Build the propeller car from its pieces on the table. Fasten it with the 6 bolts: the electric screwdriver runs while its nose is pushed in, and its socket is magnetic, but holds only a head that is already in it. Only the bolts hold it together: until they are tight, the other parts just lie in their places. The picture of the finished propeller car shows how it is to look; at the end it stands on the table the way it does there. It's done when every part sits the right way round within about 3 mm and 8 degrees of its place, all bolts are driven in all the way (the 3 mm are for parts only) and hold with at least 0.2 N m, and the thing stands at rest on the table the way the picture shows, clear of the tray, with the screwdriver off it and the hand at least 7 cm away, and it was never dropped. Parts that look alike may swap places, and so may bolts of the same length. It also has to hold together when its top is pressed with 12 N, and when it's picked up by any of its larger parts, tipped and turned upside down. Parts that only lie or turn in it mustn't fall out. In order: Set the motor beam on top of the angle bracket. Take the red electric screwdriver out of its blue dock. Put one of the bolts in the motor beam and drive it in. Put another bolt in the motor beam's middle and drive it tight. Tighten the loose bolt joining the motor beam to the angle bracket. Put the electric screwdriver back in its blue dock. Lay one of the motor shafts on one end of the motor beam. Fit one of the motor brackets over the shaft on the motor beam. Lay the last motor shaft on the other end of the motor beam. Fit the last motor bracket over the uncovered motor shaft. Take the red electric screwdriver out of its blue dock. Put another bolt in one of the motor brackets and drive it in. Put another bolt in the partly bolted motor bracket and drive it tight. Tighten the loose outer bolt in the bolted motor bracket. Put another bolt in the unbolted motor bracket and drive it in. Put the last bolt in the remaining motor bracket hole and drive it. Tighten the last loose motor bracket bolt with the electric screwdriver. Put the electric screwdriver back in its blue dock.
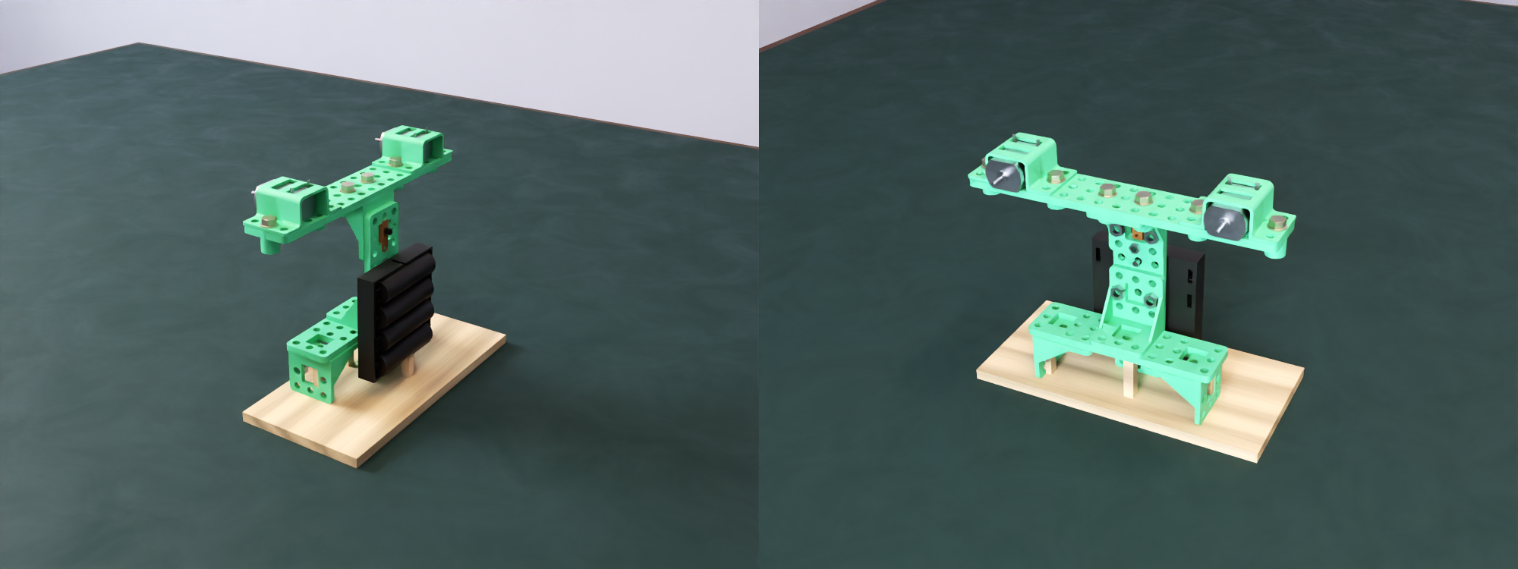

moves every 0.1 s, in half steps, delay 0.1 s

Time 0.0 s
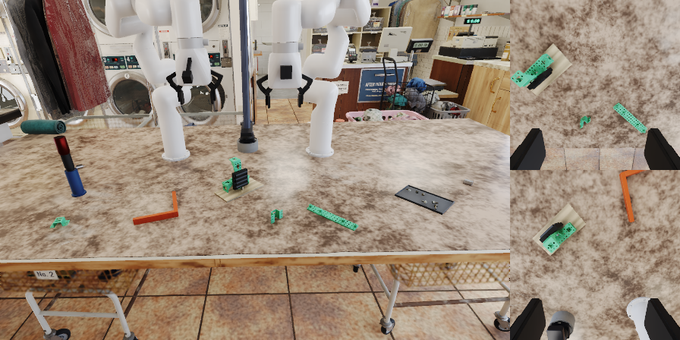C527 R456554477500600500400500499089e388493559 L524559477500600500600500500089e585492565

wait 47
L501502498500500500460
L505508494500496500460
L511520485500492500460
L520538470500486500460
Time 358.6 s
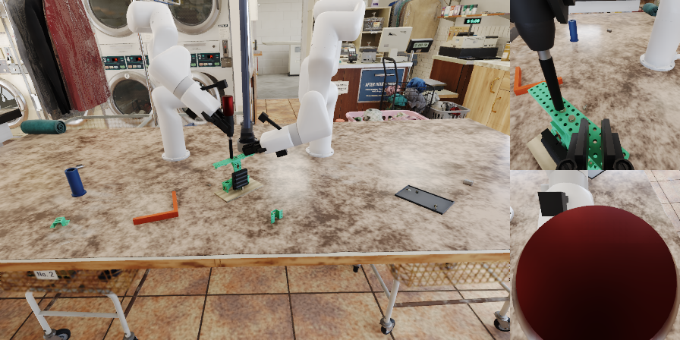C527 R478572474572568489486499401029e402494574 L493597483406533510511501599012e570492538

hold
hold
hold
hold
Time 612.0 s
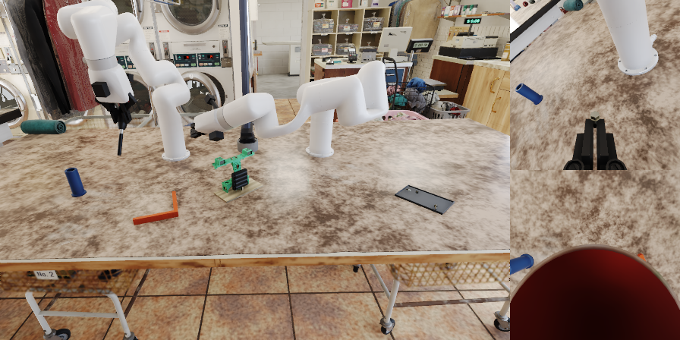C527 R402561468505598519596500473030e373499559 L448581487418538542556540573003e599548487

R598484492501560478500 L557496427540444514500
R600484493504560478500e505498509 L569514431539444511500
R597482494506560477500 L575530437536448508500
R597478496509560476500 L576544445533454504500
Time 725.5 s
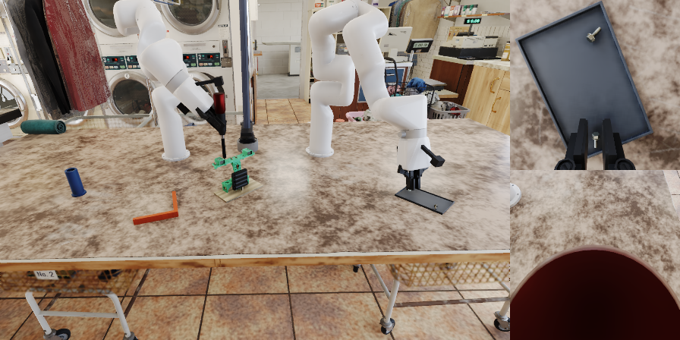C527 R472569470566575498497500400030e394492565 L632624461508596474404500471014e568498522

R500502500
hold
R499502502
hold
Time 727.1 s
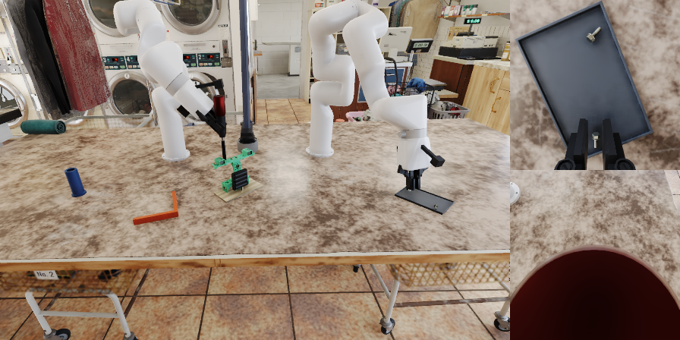C527 R472571470566575497496500400030e394492564 L632624461508596474404500471014e568498522

hold
hold
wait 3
Re543496516
hold
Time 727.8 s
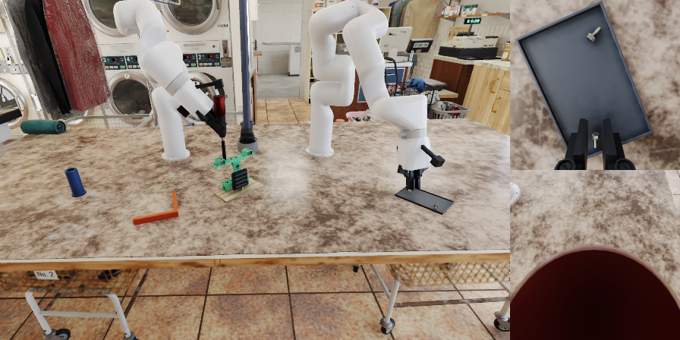C527 R472571470566575498496500400030e398492566 L632624461508596474404500471014e568498522

hold
hold
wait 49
L500502500
L500504500
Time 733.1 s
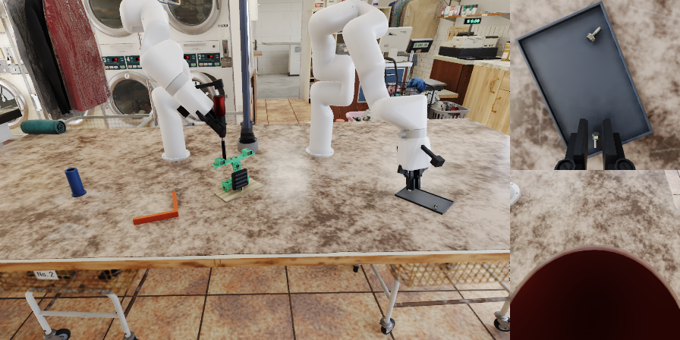C527 R472571470566575498497500400030e400492566 L632624461508596474404500471014e568498522

L500506500
L501510498
L498512499
L498512499
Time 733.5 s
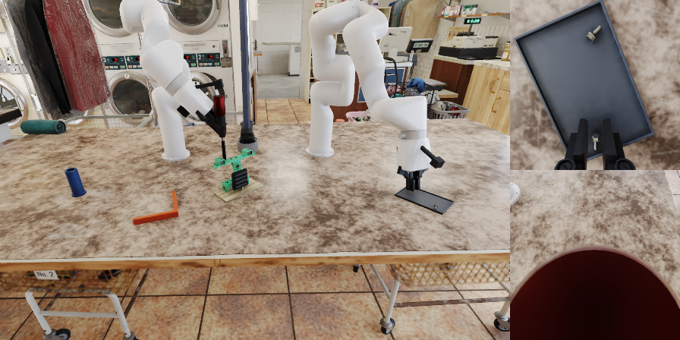C527 R472571470566575498496500400030e400492566 L632625461508596474404500471014e567499520

L502508501
Le489506491
hold
hold
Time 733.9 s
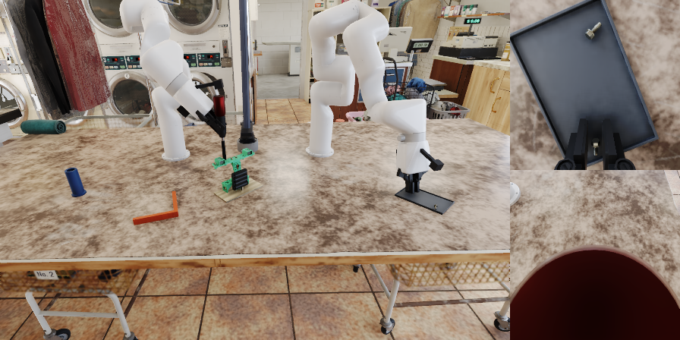C527 R472571470566575498496500400030e400492566 L632627461508596474404500471014e566500518

hold
L500500500500500500493
hold
hold
hold
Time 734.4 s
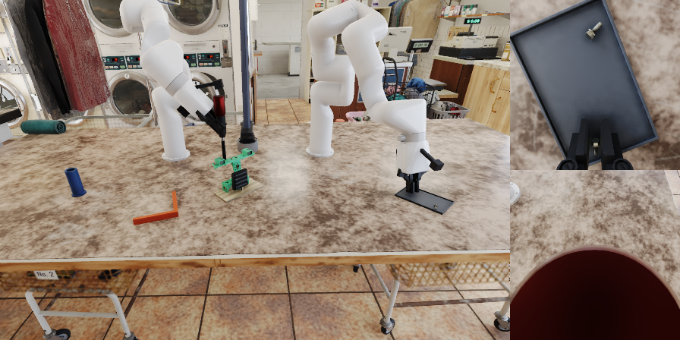C527 R472571470566575498496500400030e400492566 L632627461508596474404500471009e566500518

hold
L502500495
L503498488
L506498483
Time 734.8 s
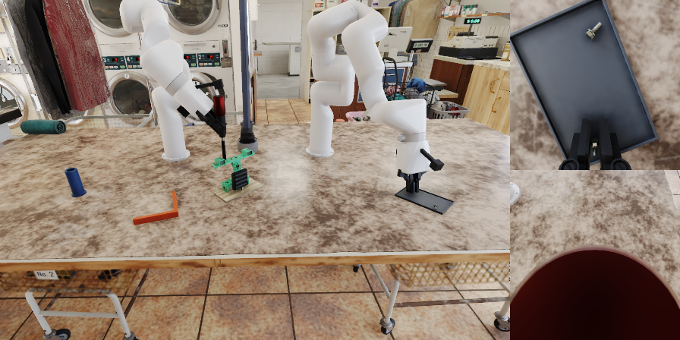C527 R472571470566575498496500400030e400492566 L632627461508596474404500471008e566500517

L509500480
L510502478
L508500477
L506500483
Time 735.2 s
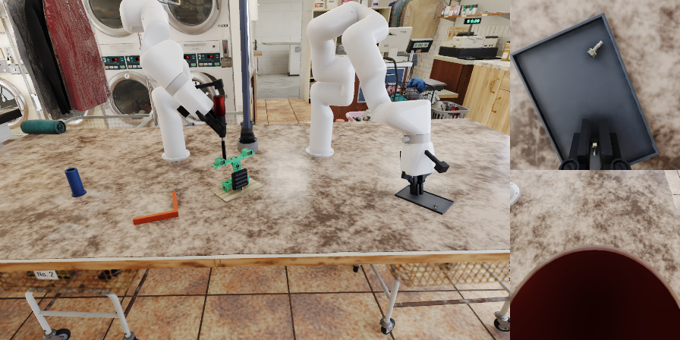C527 R472571470566575498496500400030e400492566 L634627457508596474404500471008e565502515

L503498488500500500505
hold
hold
L500500500
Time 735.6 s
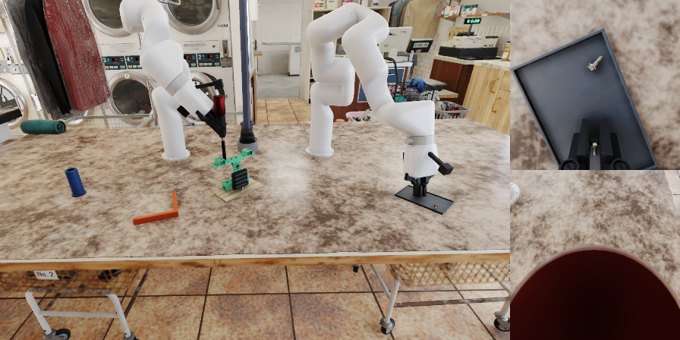C527 R472571470566575498496500400030e400492566 L634627454508596474404500471012e565503513

hold
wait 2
L501500503503500499500
L499500506506500501500
L494502513514500504500
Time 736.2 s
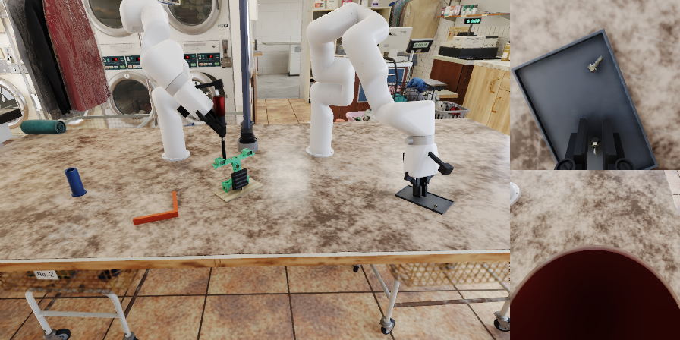C527 R472571470566575498496500400030e400492566 L635626454508596475404500471014e564503513

L492502518521500507500
L493502521527500508500
L495502524527500508500
L495500520523500508500
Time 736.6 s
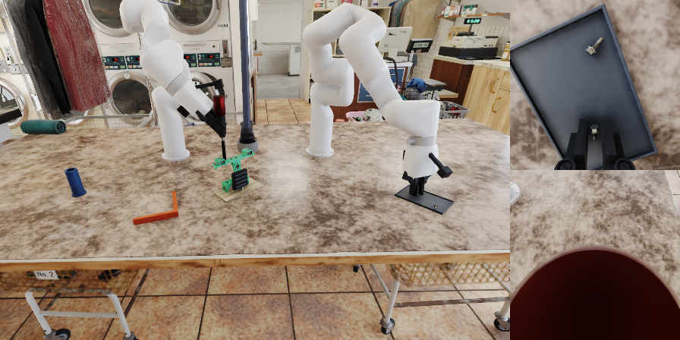C527 R472571470566575498496500400030e400492566 L633627458504599491404501471014e560506510

L497500516515500505500
L498498505508500502500
hold
L500500500502500501500
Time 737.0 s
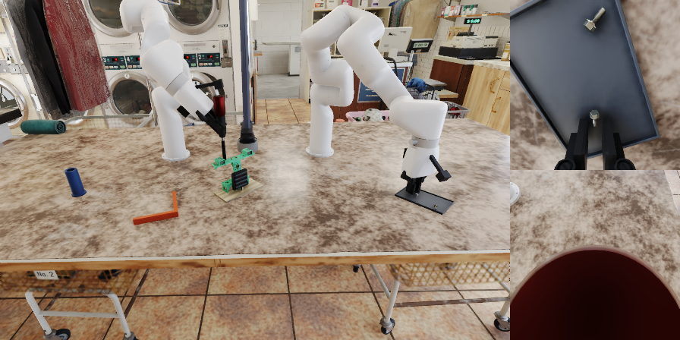C527 R472571470566575498496500400030e400492566 L632627461501600500404501471014e559508508

L498502499
hold
hold
hold
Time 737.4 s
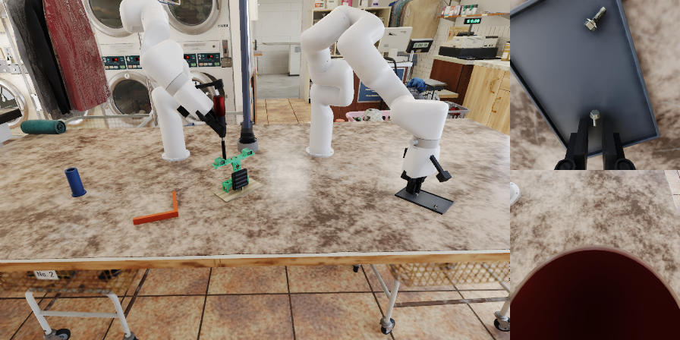C527 R472571470566575498496500400030e400492566 L632627461500600501404501471014e559508508

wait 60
L500502500
L500504500
L500504500
L500502500
L500502500
L500502500500498500486
hold
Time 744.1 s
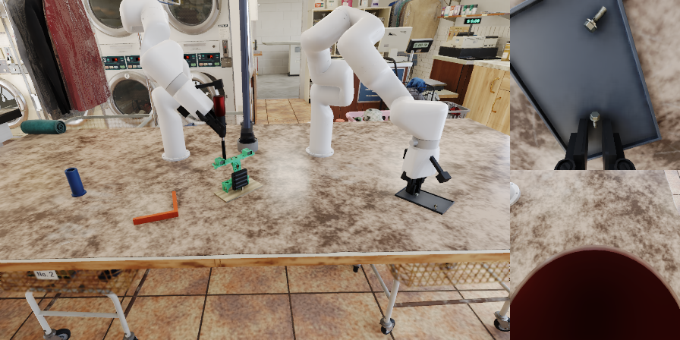C527 R472571470566575498496500400030e400492566 L632628461500600501404501471014e559508508

L500502500500500500500
hold
hold
hold
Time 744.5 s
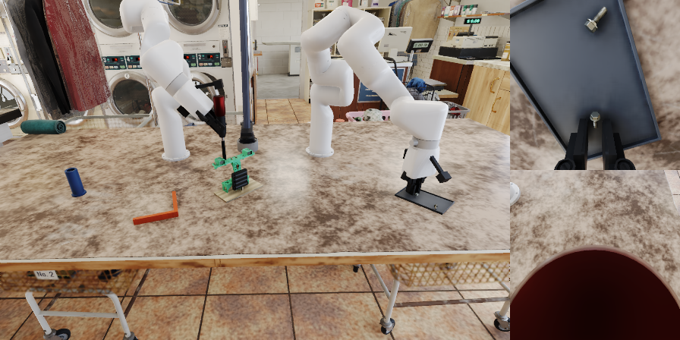C527 R472571470566575498496500400030e400492566 L632628461500600500404500471009e559508508

hold
hold
hold
hold
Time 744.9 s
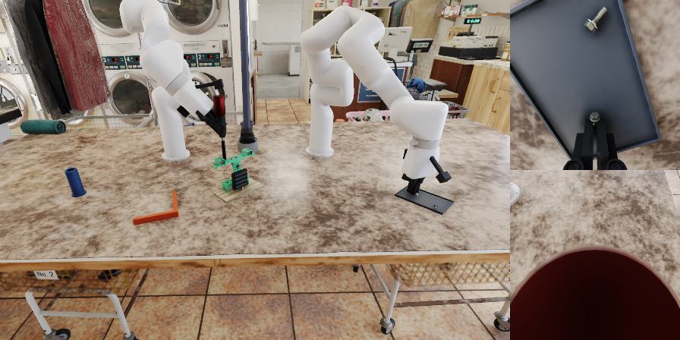C527 R472571470566575498496500400030e400492566 L632628461500600500404500471003e559508507

L500500500
L500494500
L500488500e506490511
L501480498
L502478501
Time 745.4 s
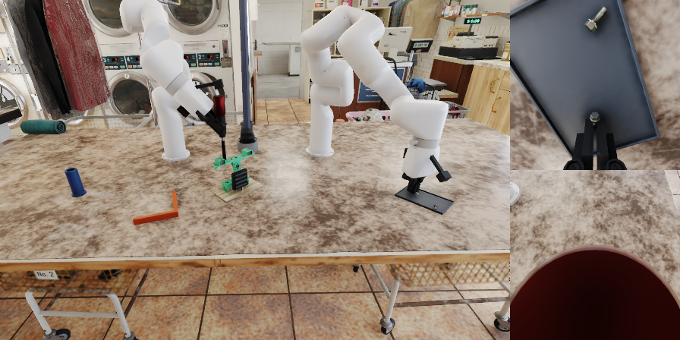C527 R472571470566575498496500400030e400492566 L633626461501600501404501470003e560507509

L501480498
L500488500
L500494500
hold
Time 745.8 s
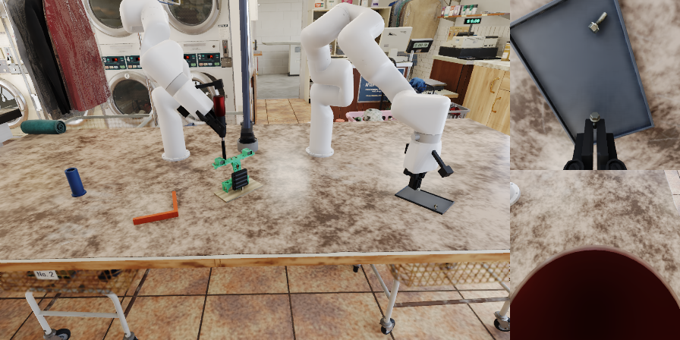C527 R472571470566575498496500400030e400492566 L633623461500600501404501470003e559506511

hold
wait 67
L491492500499504502500
L479482502500510504500
L452476504503522512500
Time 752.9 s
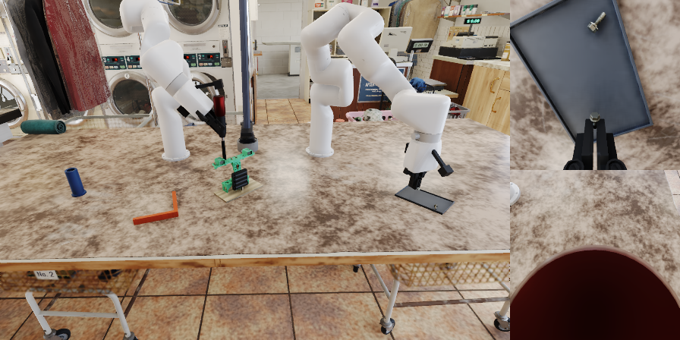C527 R472571470566575498496500400030e400492566 L632622461500600500404500471003e559505512

L419478509506538520500
L398478511506548525500
L392478510506550525500
L394480511505550527500
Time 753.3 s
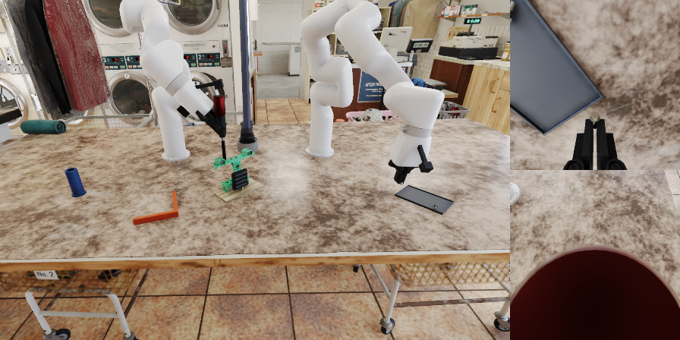C527 R472571470566575498497500400030e400492566 L615617463487599505401487500003e561498524

L388482508505550528500e525482538
R500508500 L390480509502550529500
R500510500 L392476510499548530500
R499512502 L391474512498548534500
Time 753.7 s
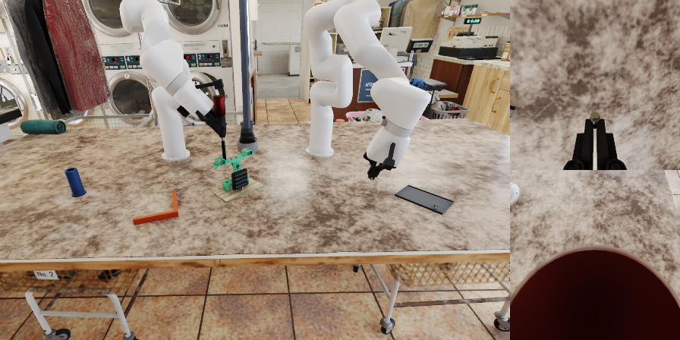C527 R472571470566575498497500400030e400492566 L595613464473595514409470530003e564495530

R499512502 L391476512495546535500
L390476509493546534500
L396478507492544536500e496500498
R499510502 L392480505490544537500
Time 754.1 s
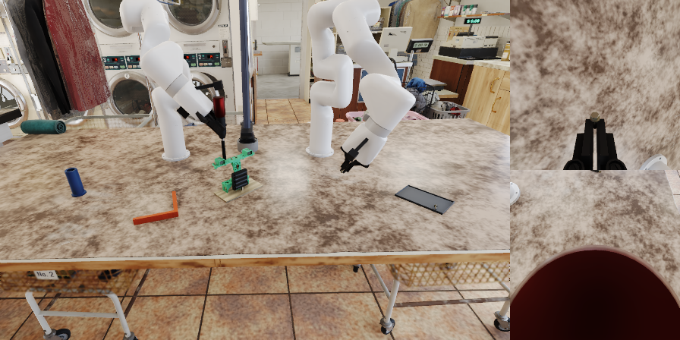C527 R472572470566575498496500400030e400492566 L569608467456587523438452562003e567493534

L397482508488540536500
L392484510487540538500
R499510502 L392482510483538541500
L392480510483536543500e485506489
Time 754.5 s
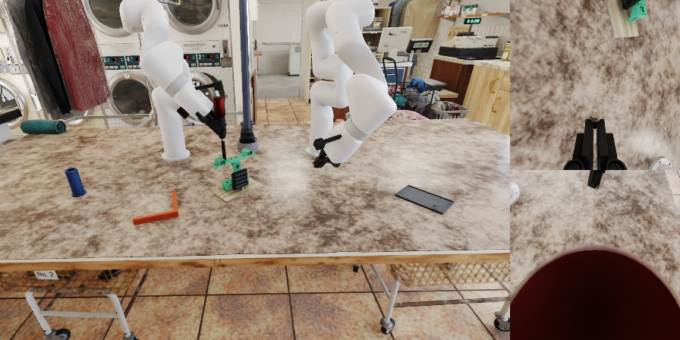C527 R472572470567575498497500400030e400492566 L547604468443576532474446580003e563494532

R499512502 L395478509481534542500
L397478510482532540500
L397476510479530541500
L397478508476528542500
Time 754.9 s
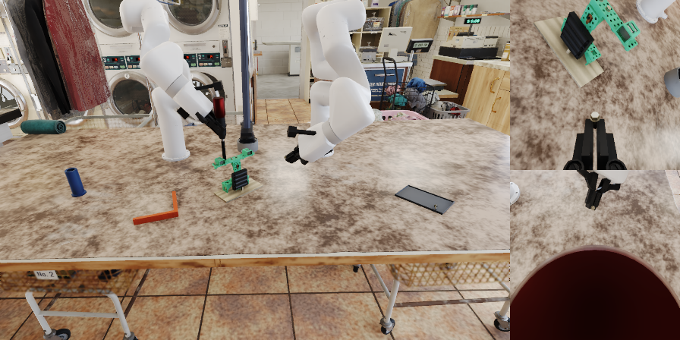C527 R472572470567575498497500400030e400492566 L524599470431561538510456589003e559496530

R501510503 L396478507475526546500e477512483
L396480507475524546500
L404480507476520542500
L414486509482518536500
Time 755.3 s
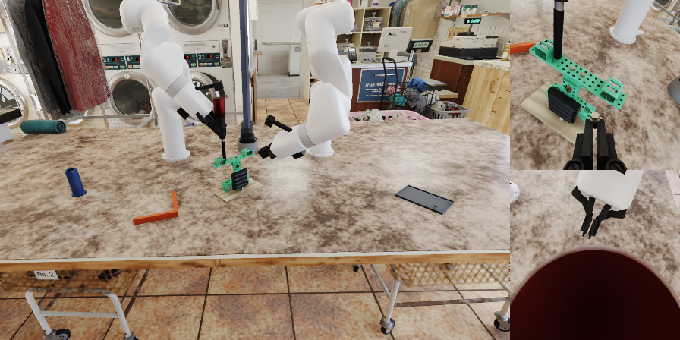C527 R472572470566575498496500400030e400492566 L505595472423547542536478591003e554498527

L426494508484516530500e476516480
L448504507488510521500
R499510502 L468512507492504512500
L482514505
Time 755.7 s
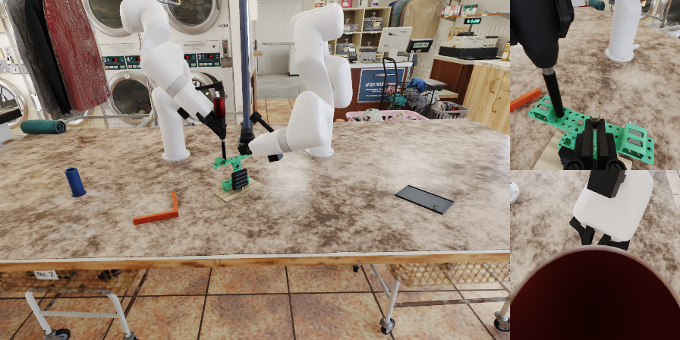C527 R472572470566575498496500400030e400492566 L488594474419535547550499587003e548501523

L489512504
R499510502 L497510501500500500500
L500510500
L502510501
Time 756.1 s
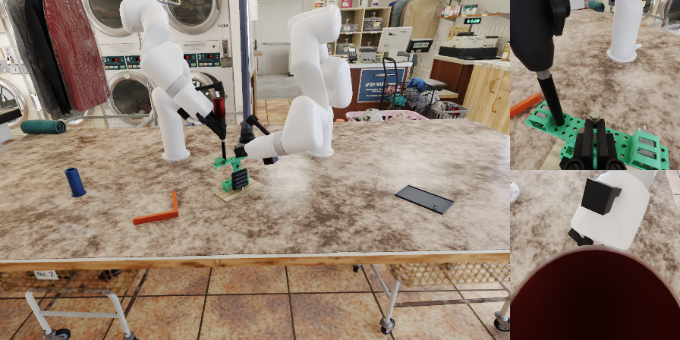C527 R472573470566575498497500400030e400492566 L486596475419534547550500586003e547502522

R500510500 L502510501
L504510502
R501510503 L504508502
R499510502
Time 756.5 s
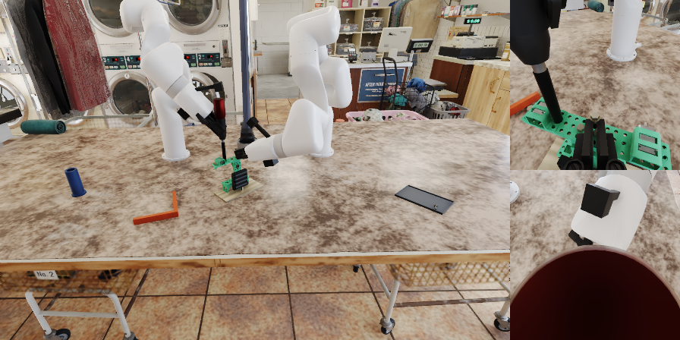C527 R472573470566575498497500400030e400492565 L486597475419534547550501587003e546503522

hold
hold
hold
hold
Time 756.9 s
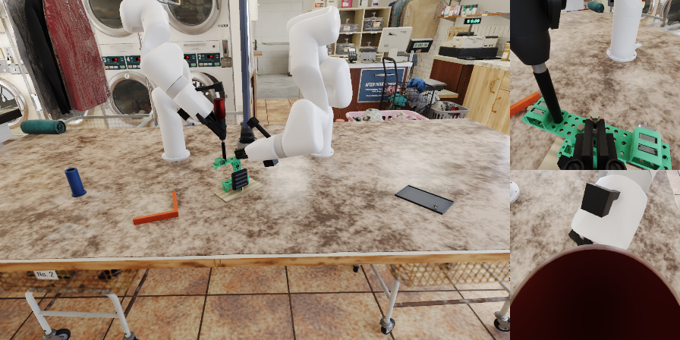C527 R472573470566575498497500400030e400492565 L486597475418534547550501587003e546503522

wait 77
R500504500
R502498501
R502494501
R502492501
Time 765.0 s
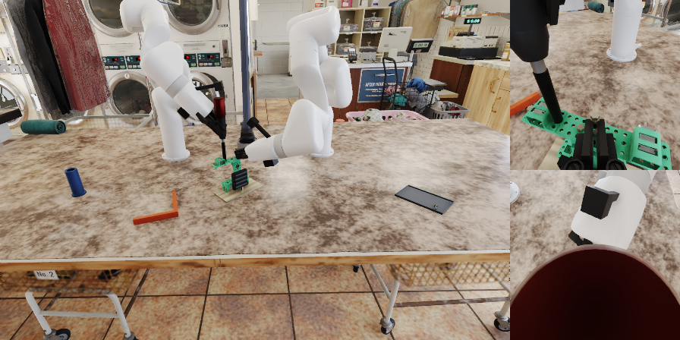C527 R472572470566575498496500400030e400492566 L486597475418534547550501587003e546503522

R500488500
R500480500
R500474500
R498474499
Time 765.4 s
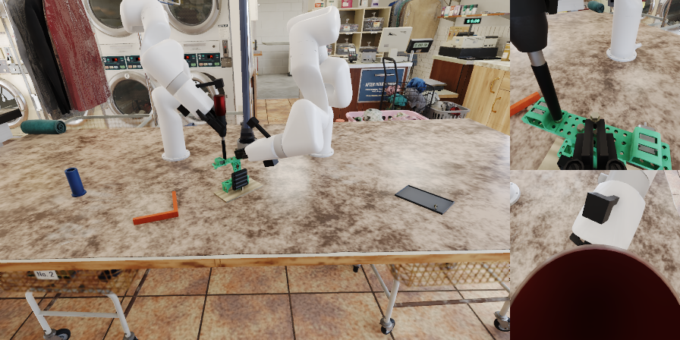C527 R473570470566575497496500400030e400492567 L486597475418534547550501587003e546503522

R491478491
R480480482
R471492476
R470500473
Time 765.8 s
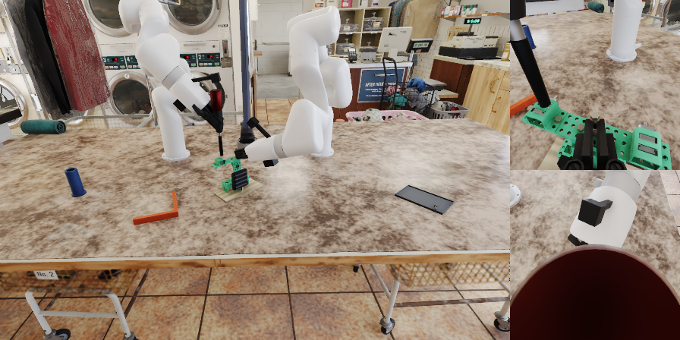C527 R469566467566575497496500400030e400492567 L486597475418534547550501587003e546503522

R476510480
R484514486
R494514493
R497510497
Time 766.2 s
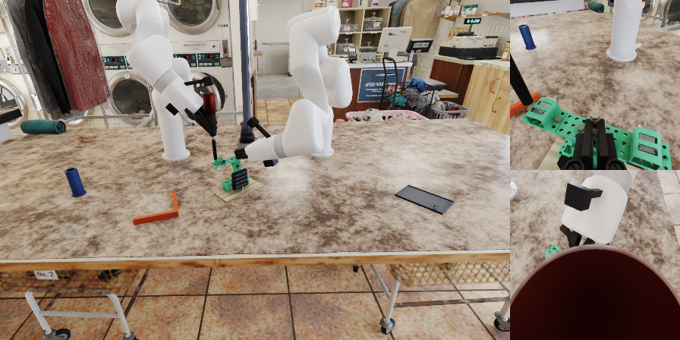C527 R465569464566575498497500400030e401491563 L486597475418534547550501587003e546503522

R500504500
hold
R500500500
hold
hold
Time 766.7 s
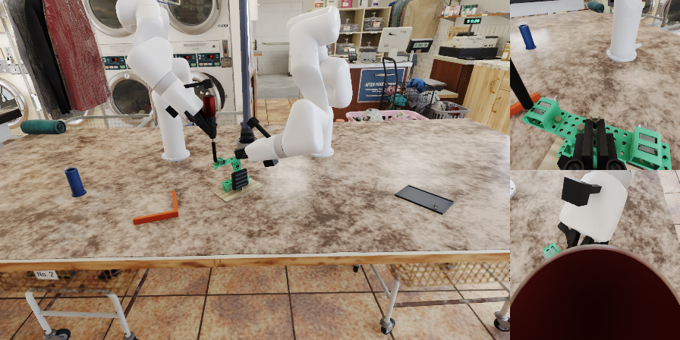C527 R465569464566575498496500400030e401491563 L486597475418534547550501587003e546503522

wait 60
R498502499
R497506501
R497508501
R500506500
R500506500
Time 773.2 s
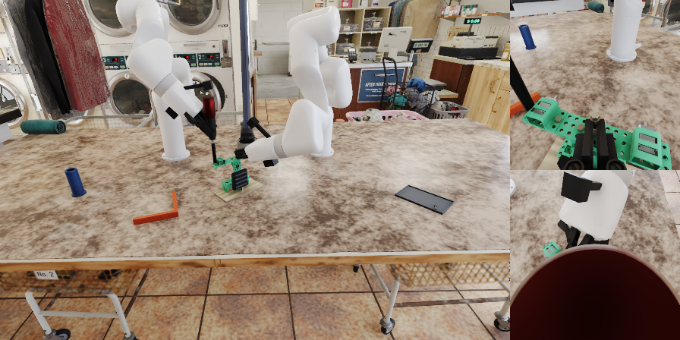C527 R465571464566575498497500400030e401491563 L486597475418534547550501587003e546503522

R499508502
hold
R499504502
R499508502
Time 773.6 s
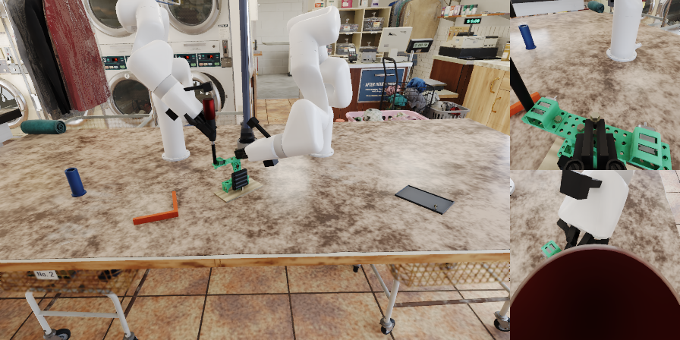C527 R465571464566575497496500400030e401491563 L486597475418534547550501587003e546503522

R498508504
R498510504
hold
hold
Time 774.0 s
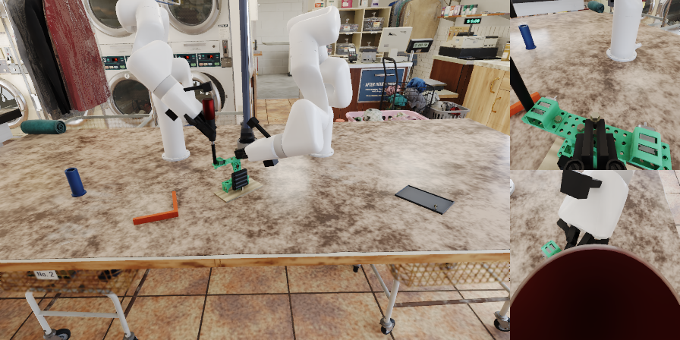C527 R465572464566575497496499400030e401491563 L486597475418534547550501587003e546503522

R501510503
hold
hold
hold
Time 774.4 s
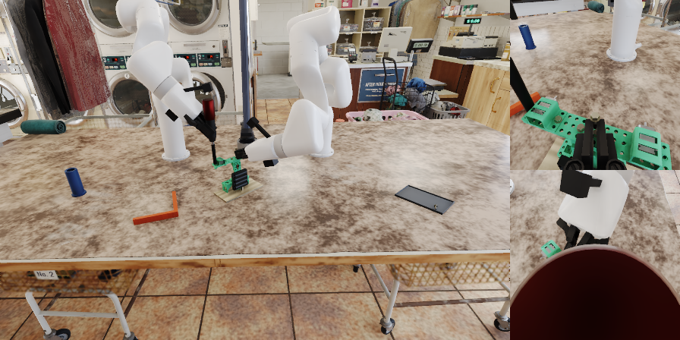C527 R465572464566575497496499400030e401491563 L486597475418534547550501587003e546503522

R501510503
hold
hold
hold
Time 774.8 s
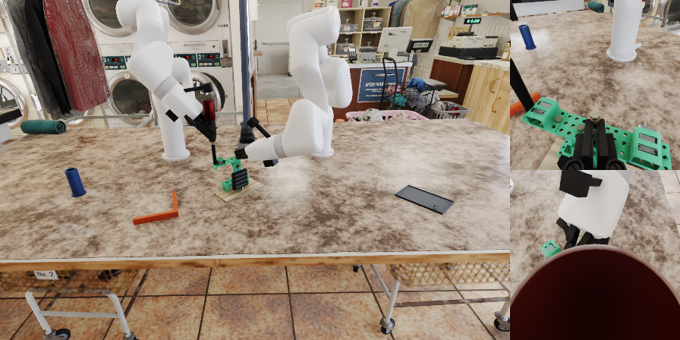C527 R465572464566575497496499400030e401491563 L486597475418534547550501587003e546503522

R499510502
hold
hold
R501510503
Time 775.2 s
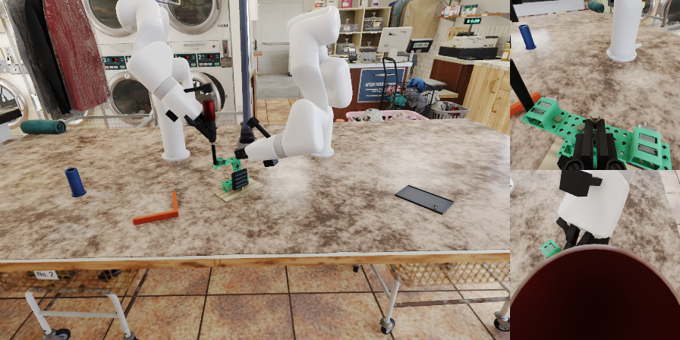C527 R465573464566575497497500400030e401491562 L486597475418534547550501587003e546503522

hold
hold
hold
hold
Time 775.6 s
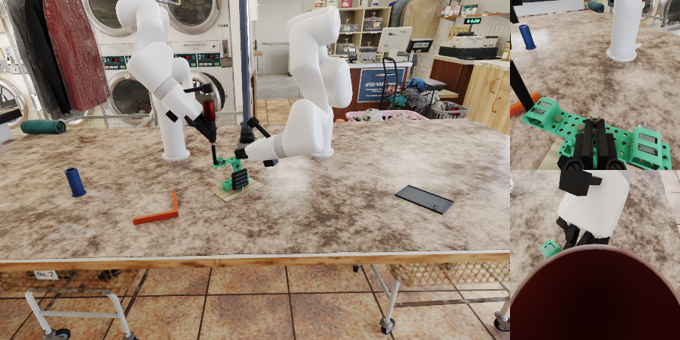C527 R465573464566575497496500400030e401491562 L486597475418534547550501587003e546503522

hold
R498510504
hold
hold
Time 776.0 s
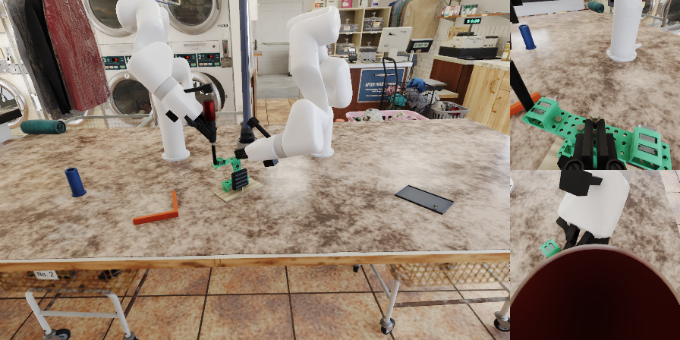C527 R465573464566575497497499400030e401491563 L486597475418534547550501587003e546503522

hold
hold
R501510503
hold
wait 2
